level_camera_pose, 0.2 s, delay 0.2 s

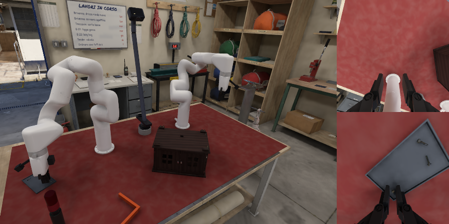R -587 720 690, 1 100 -4, -30 4 95, 13. L 408 432 1243, 0 100 0, -44 0 -90, 40. Camera 762, 2 42 91, 100 -5 0
R353680422501600496470504595013 L602608561500600500456500410040

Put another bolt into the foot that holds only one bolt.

R353681423501600496470504595010
